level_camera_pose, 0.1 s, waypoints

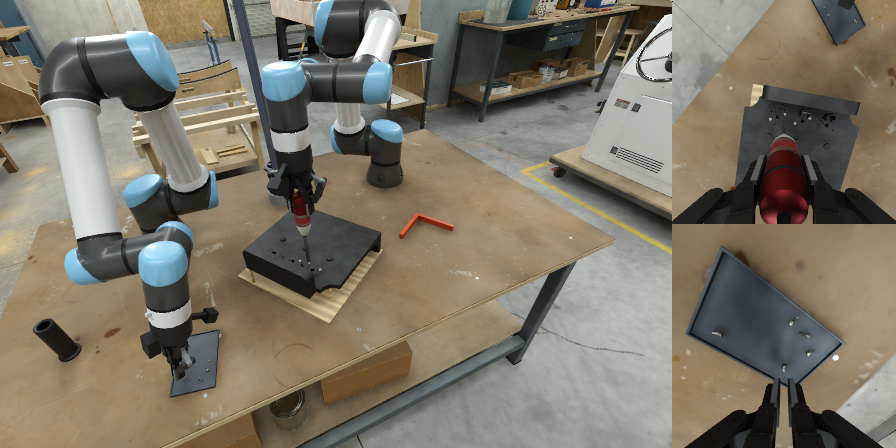R -374 671 366, -17 97 -20, 75 0 -66, 8. L -104 443 629, 0 100 0, -93 0 37, 37. Camera 724, -3 63 78, 100 5 0
R407668341483597480575500434008 L474611407500600500407500537037

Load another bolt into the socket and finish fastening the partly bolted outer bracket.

R406669341483597481575500434009 L474610407500600500407500537027
